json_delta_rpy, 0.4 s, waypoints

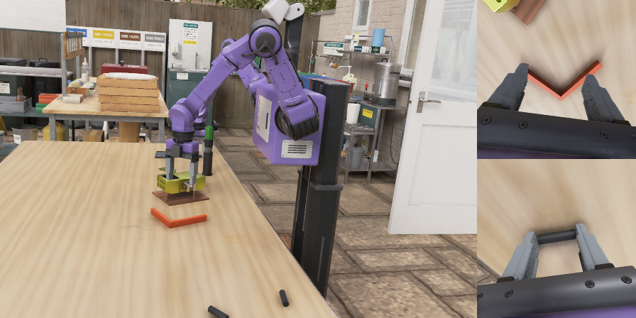R 316 -528 780, 0 0 -100, 96 -29 0, 52. L 432 200 884, 0 -1 -100, -84 54 0, 74. Base. Camera 514 1579 1320, -18 -95 -25, -98 17 7

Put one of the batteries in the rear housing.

{"right": {"position": {"x": 0.3, "y": -0.4, "z": -0.2}, "rotation": {"roll": 0.0, "pitch": 0.0, "yaw": -0.1}, "grip": 0.47}, "left": {"position": {"x": 25.0, "y": 107.4, "z": -4.9}, "rotation": {"roll": 0.4, "pitch": -0.3, "yaw": 21.7}, "grip": 0.71}, "base": {"forward": -0.1, "left": 0.0, "turn_left": 0.0}}
